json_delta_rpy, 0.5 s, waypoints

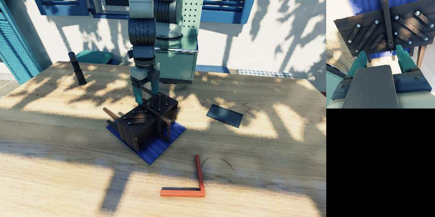R 358 -59 154, 0 0 -100, 84 -54 0, 73. Camera 816 61 502, -74 -9 -66, -14 99 1

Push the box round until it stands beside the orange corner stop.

{"arm": {"position": {"x": 0.4, "y": -1.0, "z": -23.1}, "rotation": {"roll": 0.0, "pitch": 0.1, "yaw": -0.1}}}
